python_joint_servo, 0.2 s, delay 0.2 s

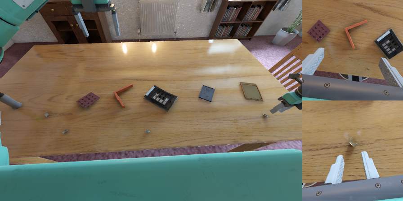R joints 89 100 -98 103 -92 81 -2, 388 -647 78, -1 0 -100, 9 -100 0, 36. L joints 100 31 -71 86 -83 114 -121, 613 160 363, 0 0 -100, 0 -100 0, 110. Torso joints 551. Base. Head -3 54. Camera 127 -6 572, 58 -3 -81, -5 -100 0
right.servo_j([1.546, 1.741, -1.714, 1.796, -1.599, 1.408, -0.039])
right.gripper.move(0.036)
left.servo_j([1.740, 0.536, -1.235, 1.505, -1.442, 1.998, -2.120])
left.gripper.move(0.110)
torso.move(0.551)
base.move(0.000, 0.000, 0.000)
head.move(-0.054, 0.944)

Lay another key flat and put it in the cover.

right.servo_j([1.488, 1.687, -1.714, 1.727, -1.567, 1.388, 0.525])
